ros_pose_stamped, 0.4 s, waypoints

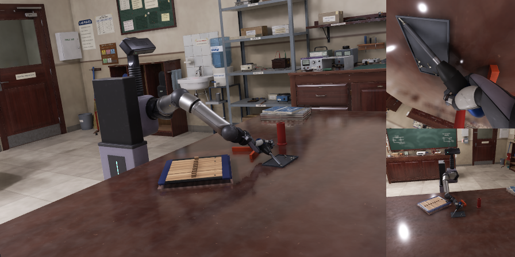R 69 -763 64, 73 -67 12, 27 12 -96, 0, tips 13 41 102, 18 49 103, 3 37 103, -10 46 101. Base. Camera -1496 -1586 526, 76 61 -20, 60 -79 -11
pose: {position: {x: 0.0687, y: -0.7628, z: 0.0637}, orientation: {x: -0.183, y: 0.637, z: -0.638, w: 0.391}}
gripper: {position: 0.0000}
thumb: {thumb_x: 0.0131, thumb_y: 0.0412, thumb_z: 0.1020}
index: {index_x: 0.0180, index_y: 0.0486, index_z: 0.1033}
middle: {middle_x: 0.0033, middle_y: 0.0367, middle_z: 0.1033}
ring: {ring_x: -0.0098, ring_y: 0.0458, ring_z: 0.1010}
base: {forward: 0.0000, left: 0.0000, turn_left: 0.000}

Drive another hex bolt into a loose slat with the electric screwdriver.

pose: {position: {x: 0.0684, y: -0.7651, z: 0.0633}, orientation: {x: -0.184, y: 0.638, z: -0.638, w: 0.390}}
thumb: {thumb_x: 0.0122, thumb_y: 0.0492, thumb_z: 0.0989}
index: {index_x: 0.0177, index_y: 0.0422, index_z: 0.1008}
middle: {middle_x: 0.0040, middle_y: 0.0359, middle_z: 0.1032}
ring: {ring_x: -0.0097, ring_y: 0.0456, ring_z: 0.1009}
base: {forward: -0.0001, left: 0.0000, turn_left: 0.000}
